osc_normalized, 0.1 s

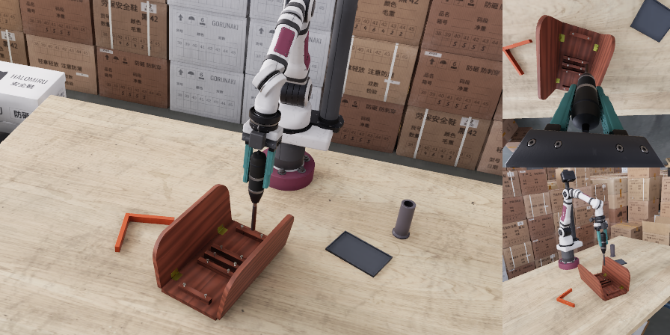R 410 -6 271, 13 -1 -99, 13 99 1, 38. Camera 1606 226 1195, -79 -16 -59, -25 97 7

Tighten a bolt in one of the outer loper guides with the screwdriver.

[0.021, -0.029, -0.105, 0.000, 0.000, 0.000, 0.31]
